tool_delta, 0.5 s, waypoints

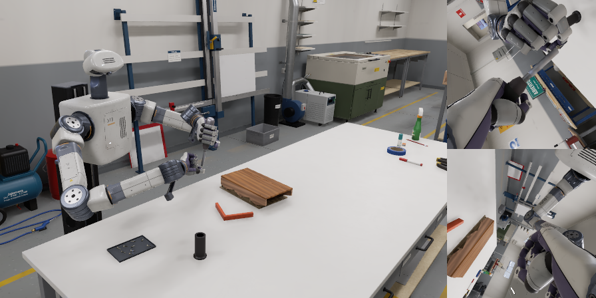R -64 579 1421, 83 24 50, -51 0 86, 0, tips 18 40 105, 19 53 107, 7 45 66, -10 42 58, -21 41 53. L 8 459 1408, 90 18 -38, 40 -6 91, 0, tips 35 -64 103, 20 -38 68, 5 -36 69, -9 -30 68, -21 -28 66. Base. Camera 815, 1 33 94, 100 -3 0

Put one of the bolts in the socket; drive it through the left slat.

R500500500500500500500t500501500i500498499m500500500l500500499 L504498499499501501500t499498499i501494489m500493488r498491481l497488482 B500499500
